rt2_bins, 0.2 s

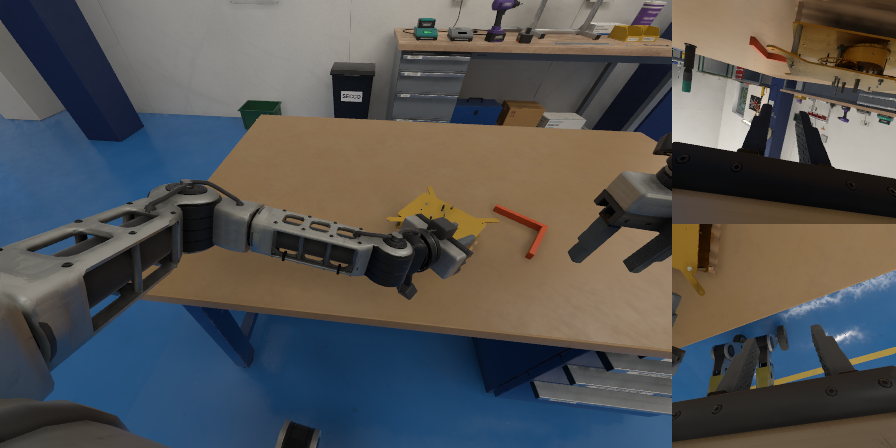R 420 -300 212, 0 0 -100, 0 -100 0, 60. L 496 -135 138, 70 -64 -31, 68 74 1, 28. Base. Head 14 45. Camera 119 19 495, 69 17 -71, 24 -97 0

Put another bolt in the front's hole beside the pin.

0 128 128 128 128 128 128 116 128 128 128 128 128 128 182 128 128 128 128 128
